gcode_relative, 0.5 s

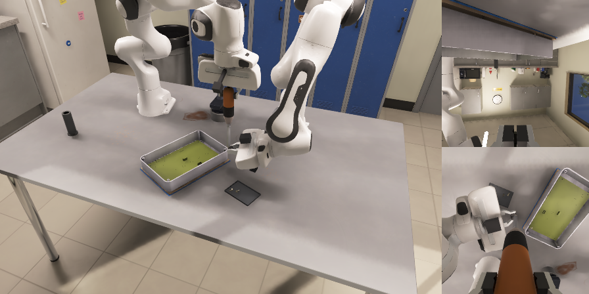R 432 204 378, -1 0 -100, 0 -100 0, 36. L 430 214 154, 17 -95 -25, 98 18 0, 3. Camera 1345 541 880, -75 -30 -59, -37 93 -1

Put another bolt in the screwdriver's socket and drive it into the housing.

T1 G91 G1 X-0.7 Y-0.4 Z-3.4 A0.0 B0.0 C0.0 S0.3
T2 G91 G1 X0.0 Y-0.1 Z0.0 A0.0 B0.0 C0.0 S0.2
